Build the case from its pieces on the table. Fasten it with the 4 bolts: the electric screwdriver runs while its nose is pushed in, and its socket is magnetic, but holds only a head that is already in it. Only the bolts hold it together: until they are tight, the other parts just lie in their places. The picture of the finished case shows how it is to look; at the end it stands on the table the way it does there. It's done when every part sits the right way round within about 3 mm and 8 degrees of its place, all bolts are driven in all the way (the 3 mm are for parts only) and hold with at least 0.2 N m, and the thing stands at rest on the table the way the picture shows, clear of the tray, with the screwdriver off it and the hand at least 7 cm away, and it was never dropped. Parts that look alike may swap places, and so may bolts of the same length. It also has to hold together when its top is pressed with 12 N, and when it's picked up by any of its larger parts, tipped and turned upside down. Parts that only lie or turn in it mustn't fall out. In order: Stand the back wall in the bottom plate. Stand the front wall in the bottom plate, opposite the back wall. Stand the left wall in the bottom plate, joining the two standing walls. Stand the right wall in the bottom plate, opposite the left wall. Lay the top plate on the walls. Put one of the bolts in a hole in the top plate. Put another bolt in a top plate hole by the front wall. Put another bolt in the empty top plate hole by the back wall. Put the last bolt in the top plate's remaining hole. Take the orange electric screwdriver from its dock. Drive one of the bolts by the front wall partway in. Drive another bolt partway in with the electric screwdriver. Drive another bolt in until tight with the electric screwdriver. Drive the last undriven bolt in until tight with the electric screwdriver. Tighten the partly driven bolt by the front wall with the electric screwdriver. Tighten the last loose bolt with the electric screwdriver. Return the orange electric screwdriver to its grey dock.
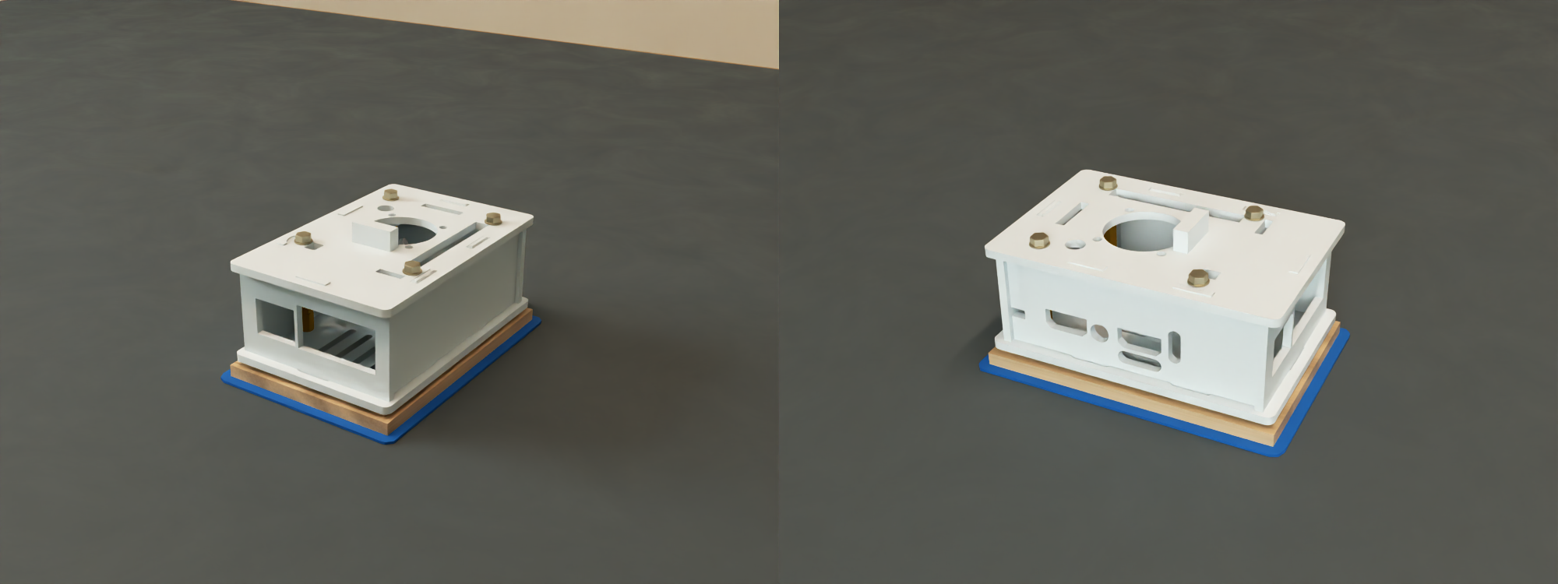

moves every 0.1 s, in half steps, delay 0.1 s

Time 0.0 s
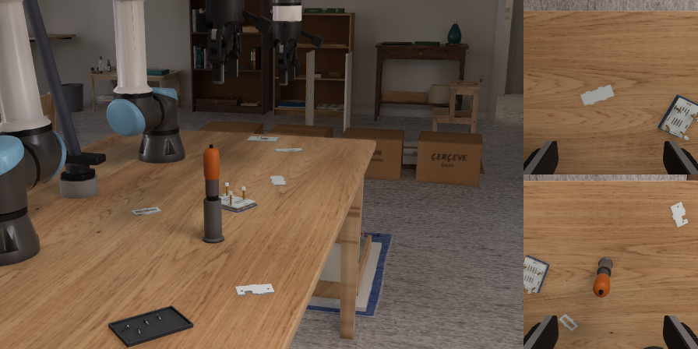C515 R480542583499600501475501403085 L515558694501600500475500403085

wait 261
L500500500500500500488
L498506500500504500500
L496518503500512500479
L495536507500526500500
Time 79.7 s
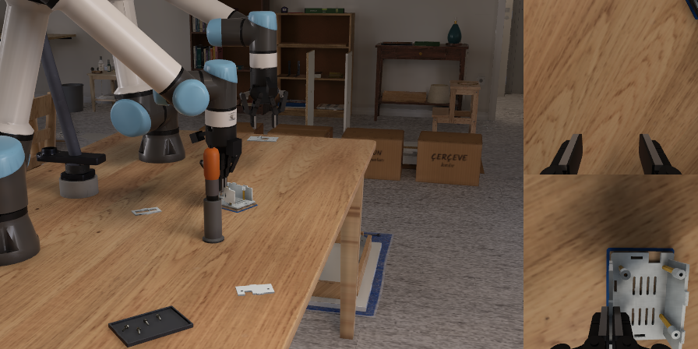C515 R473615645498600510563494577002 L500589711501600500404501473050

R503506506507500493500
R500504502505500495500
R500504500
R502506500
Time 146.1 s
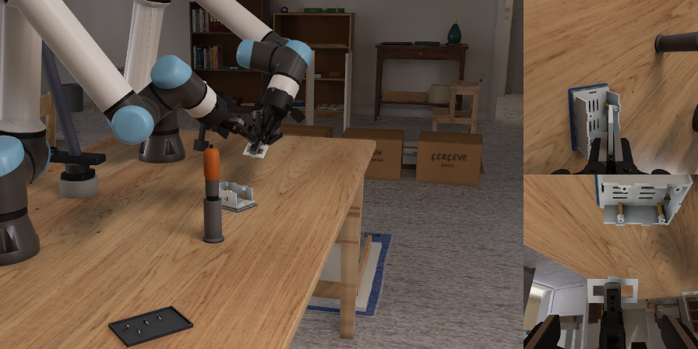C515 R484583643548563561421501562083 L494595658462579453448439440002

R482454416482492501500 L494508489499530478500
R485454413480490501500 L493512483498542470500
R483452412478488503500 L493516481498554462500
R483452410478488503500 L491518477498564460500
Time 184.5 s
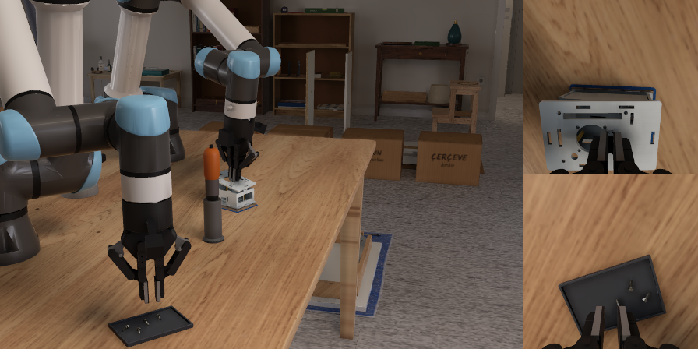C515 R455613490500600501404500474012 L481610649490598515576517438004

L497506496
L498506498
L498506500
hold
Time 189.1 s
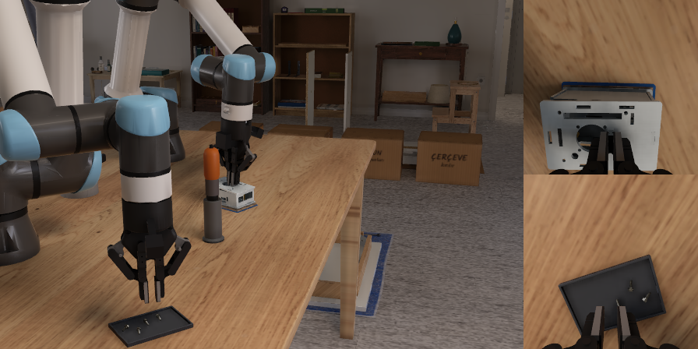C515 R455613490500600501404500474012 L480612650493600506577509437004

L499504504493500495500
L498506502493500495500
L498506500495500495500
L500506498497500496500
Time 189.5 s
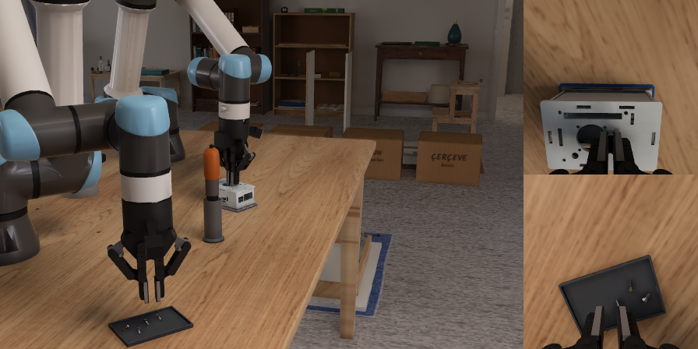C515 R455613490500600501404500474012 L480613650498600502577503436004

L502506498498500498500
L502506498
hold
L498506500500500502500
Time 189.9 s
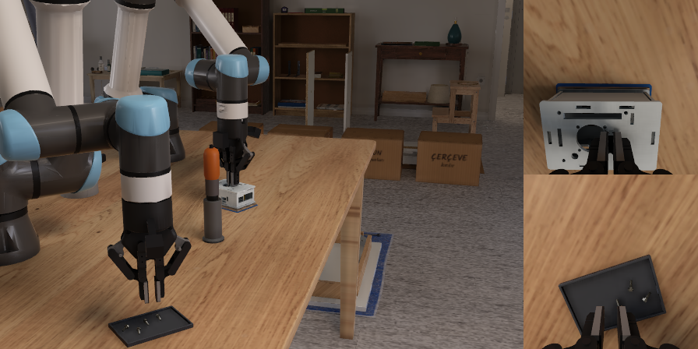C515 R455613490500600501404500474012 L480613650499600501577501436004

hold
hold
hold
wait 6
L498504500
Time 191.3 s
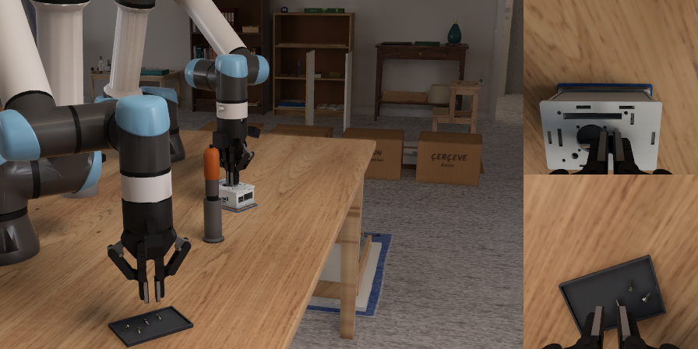C515 R455613490500600501404500474012 L480613650499600501577501437004

L502500498500502500500
hold
L500500502500498500500
L498498502500498500500
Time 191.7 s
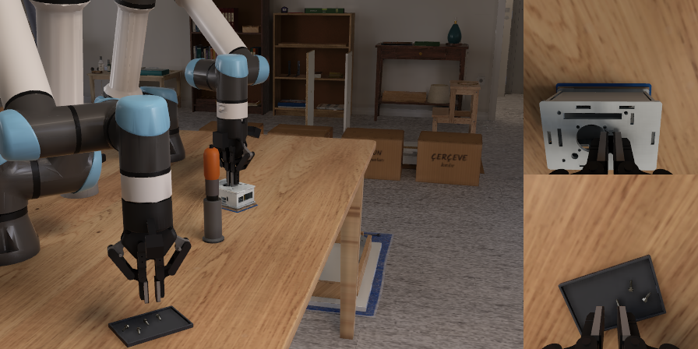C515 R455613490500600501404500474012 L480613650499600501577501437004

L498498500500502500500
L500498500
L502498500500498500500
L502498500500498500500
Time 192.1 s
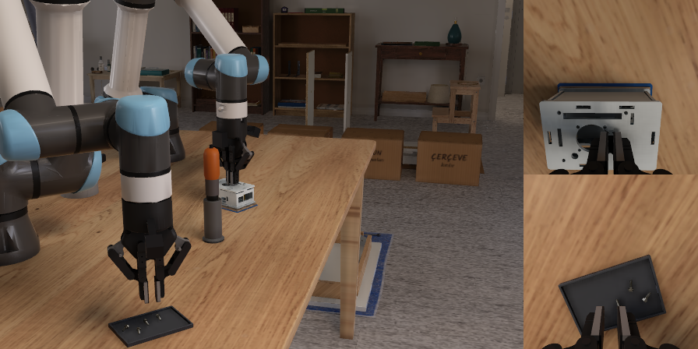C515 R455613490500600501404500474012 L480612650499600501577501437004

L500498500500502500500
hold
L498500500500498500500
L500500500500498500500
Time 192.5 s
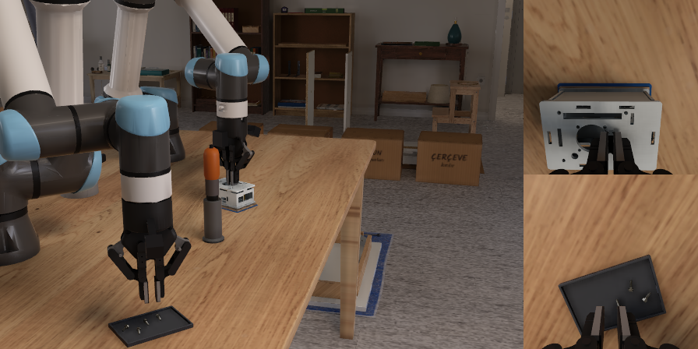C515 R455613490500600501404500474012 L480612650499600501577501437004

L502498500500502500500
L502496500
L500494500
L500490500
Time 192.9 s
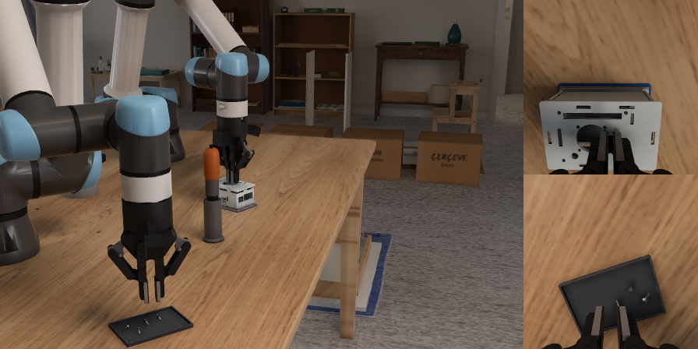C515 R455613490500600501404500474012 L480611650499600501577501436004

L502488500
L505480503
L509468509500498502500
L519452517
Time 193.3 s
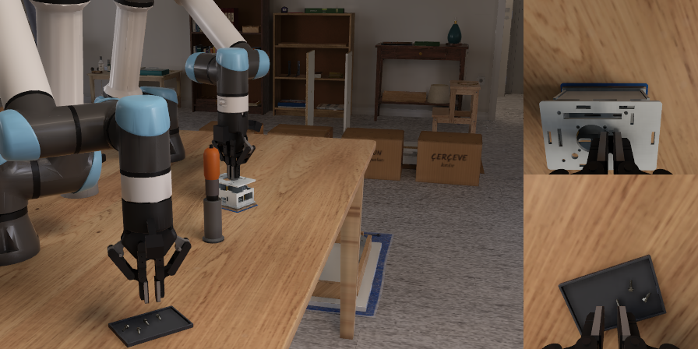C515 R455613490500600501404500474012 L481607651499600501577501436004

L526444526500500502500
L529442532
L527446532498500500500
L520458525
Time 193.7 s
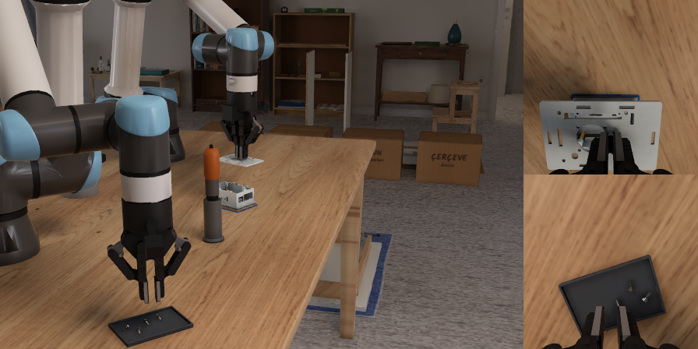C515 R455613490500600501404500474012 L486596657498600500577501436004

L513474518500500502500
L508488511
hold
hold
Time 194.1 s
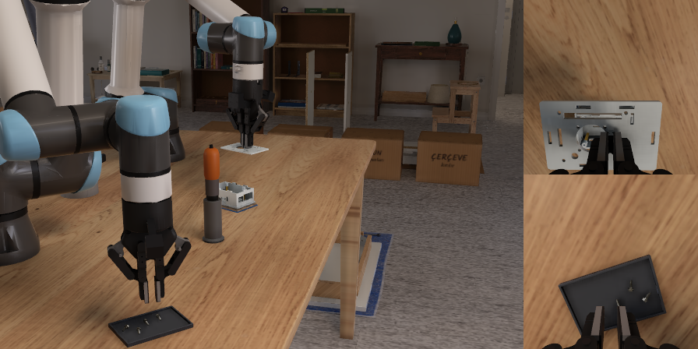C515 R455613490500600501404500474012 L489591660498600500577502436004

hold
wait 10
L500504498502500500500
L497510494502500502500
L492522489505500503500
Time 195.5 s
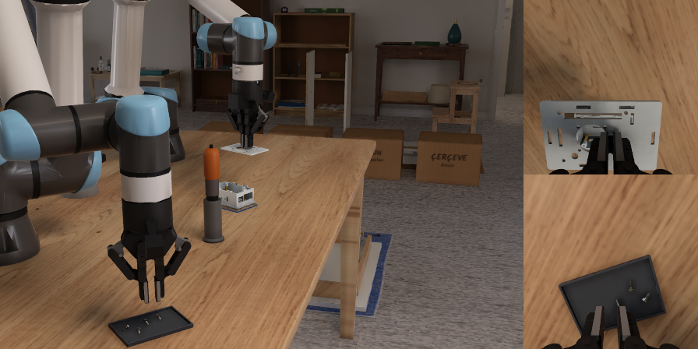C515 R455613490500600501404500474012 L488592660497600501577503436004

L490534485509500505500
L485546482511500506500
L482552476511500508500
L482552474511500508500
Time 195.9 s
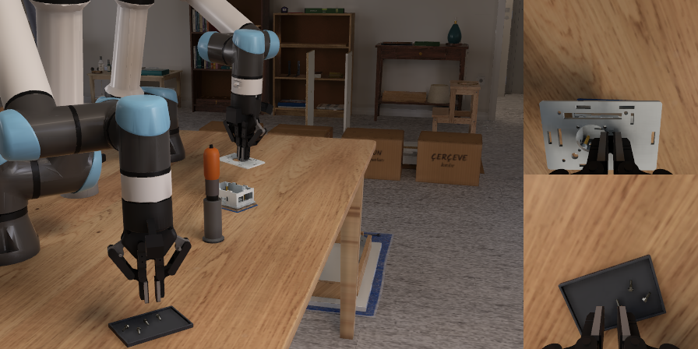C515 R455613490500600501404500474012 L485601655492599508577511437004

L485546480511500508500
L489534483509500505500
L492522489505500503500
L495510495
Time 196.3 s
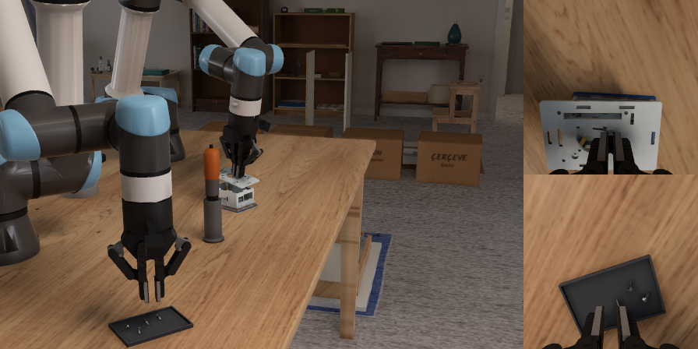C515 R455613490500600501404500474012 L483609652488598515576519438004

L498504498500500502500
hold
L500500500
hold
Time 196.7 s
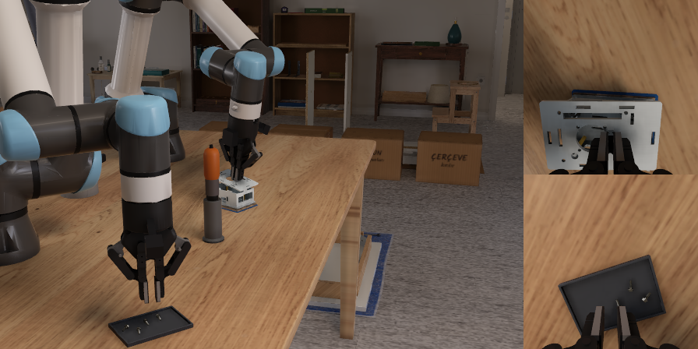C515 R455613490500600501404500474012 L483610652487598515576520438004

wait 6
L500500498
L497498494
L493498491500500498500
L490498487
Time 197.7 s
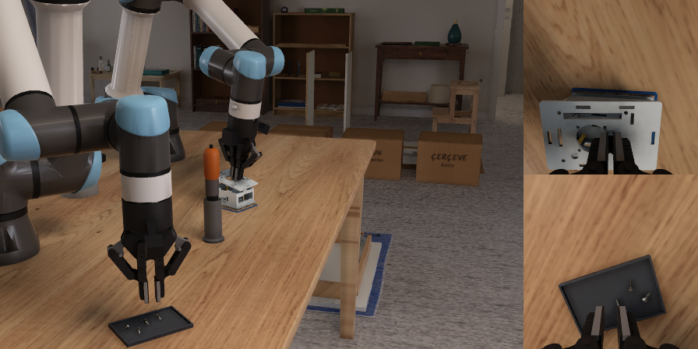C515 R455613490500600501404500474012 L482609650488598515576519438004

L490500487
L495502493
L497504496
L500506498
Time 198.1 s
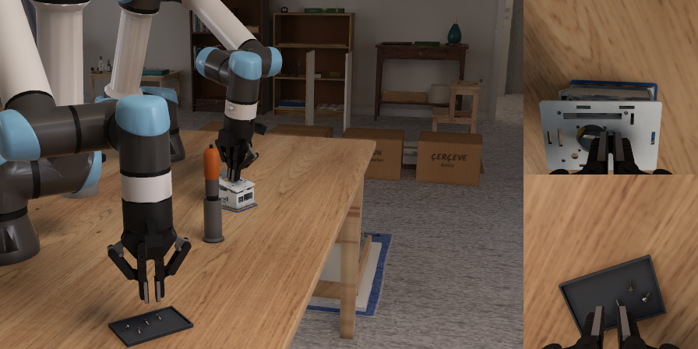C515 R455613490500600501404500474012 L480610649488598515576519438004

L500506500
L498504502
hold
L498500502
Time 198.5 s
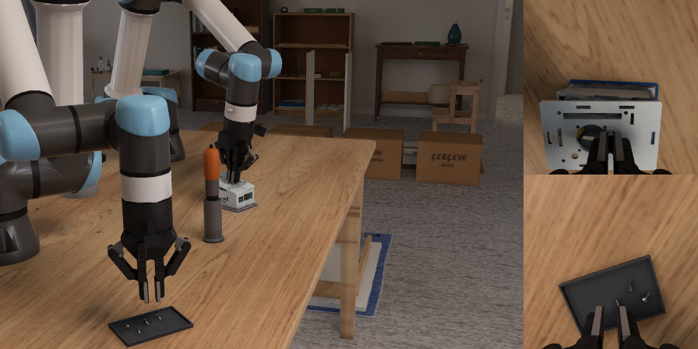C515 R455613490500600501404500474012 L480611649488598515576519438004

L498500502
L498500502
hold
hold
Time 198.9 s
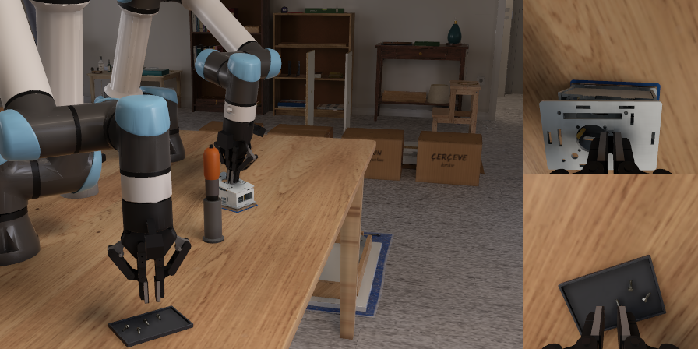C515 R455613490500600501404500474012 L480611649488598515576519438004

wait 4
L500502500500500498500
L500502500497500496500
L502502500497500496500
L502502500497500496500
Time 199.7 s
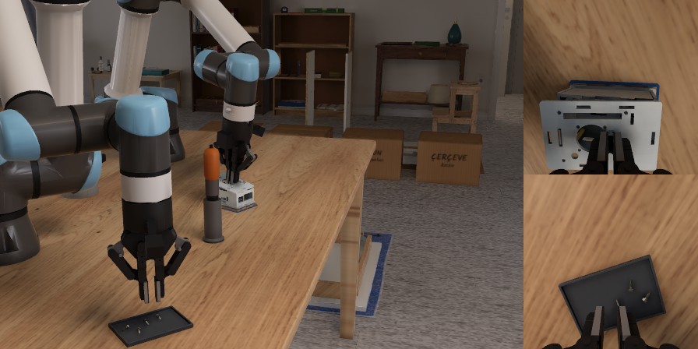C515 R455613490500600501404500474012 L480611649490599514577516438004

L500502500497500494500
L500502500
L500502500498500498500
L502502502
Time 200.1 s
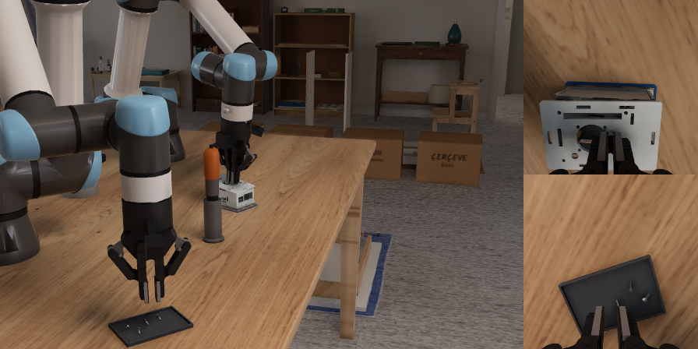C515 R455613490500600501404500474012 L480611649493599512577513437004

L503502504
L503500504
L503502504498500500500
L500502502
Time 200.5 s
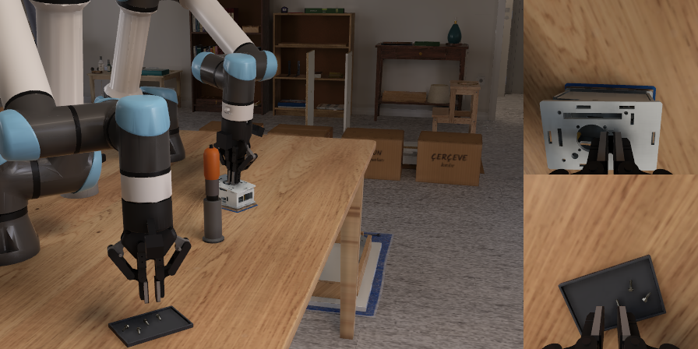C515 R455613490500600501404500474012 L481612650493599511577513437004

hold
hold
hold
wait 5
L498498500503500504500
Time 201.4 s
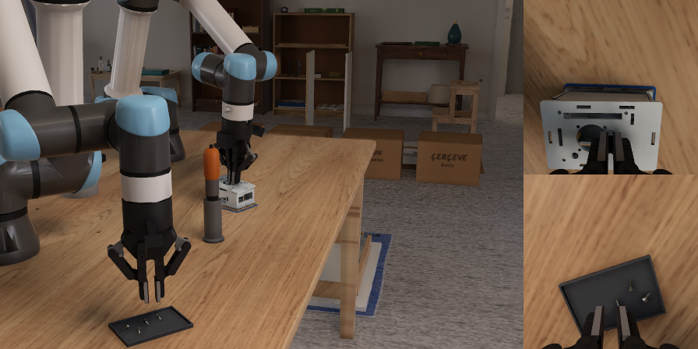C515 R455613490500600501404500474012 L481612650493599510577512437004

L498498502505500507500
L498498502503500504500
L500500500500500498500
hold
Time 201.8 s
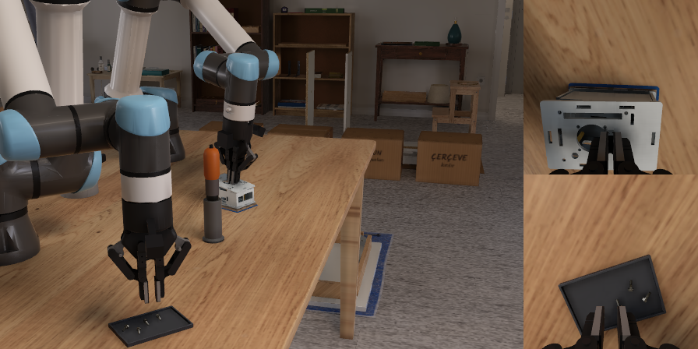C515 R455613490500600501404500474012 L480611650491599512577515437004

hold
L500500500
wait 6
L500500498
L501500496
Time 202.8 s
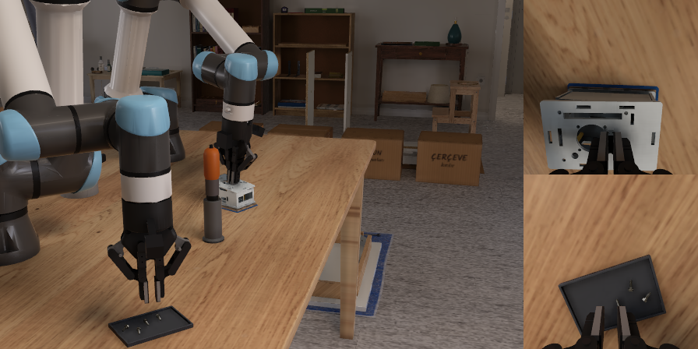C515 R455613490500600501404500474012 L480611650491599512577514437004

hold
L500498500500498500500
L500498500500500500500
L500498498500502500500
